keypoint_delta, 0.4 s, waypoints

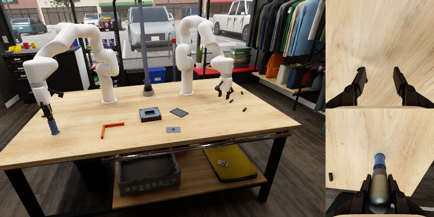R -681 470 955, -1 100 0, 31 1 -95, 36. L 450 578 1330, 0 100 1, -61 0 79, 60. Camera 629, -2 45 89, 100 4 0

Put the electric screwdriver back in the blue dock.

R501500500497500514507500483 L501500501498500498498500498
